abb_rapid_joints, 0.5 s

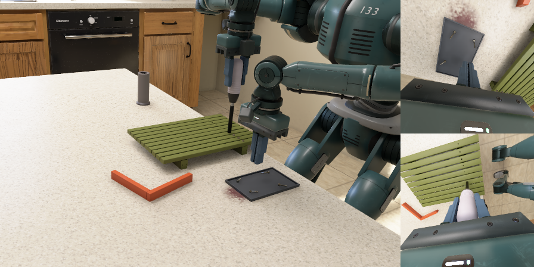R joints 94 30 -84 104 -85 96 -15, 425 -81 184, 1 0 -100, -100 0 -1, 33. L joints 82 30 -91 90 -96 83 -113, 489 110 59, 0 -4 -100, 13 -99 4, 2. Torso joints 318. Base. Camera 1110 766 490, -52 -76 -39, -84 54 7
T_ROB_R: MoveAbsJ [94.0,29.6,-84.1,104.2,-84.9,96.4,-15.1], vmax, fine, tool0;
T_ROB_R: g_MoveTo 33.3;
T_ROB_L: MoveAbsJ [81.8,30.3,-90.6,90.2,-95.8,83.4,-112.6], vmax, fine, tool0;
T_ROB_L: g_MoveTo 1.7;
Set_torso [318.3];
Set_base [0.0,0.0,0.0];

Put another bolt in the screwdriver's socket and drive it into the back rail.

T_ROB_R: MoveAbsJ [94.4,29.6,-83.8,104.5,-84.4,96.8,-14.7], vmax, fine, tool0;
T_ROB_R: g_MoveTo 0.0;
T_ROB_L: MoveAbsJ [72.9,37.9,-81.0,93.4,-86.9,68.5,-97.2], vmax, fine, tool0;
T_ROB_L: g_MoveTo 0.3;
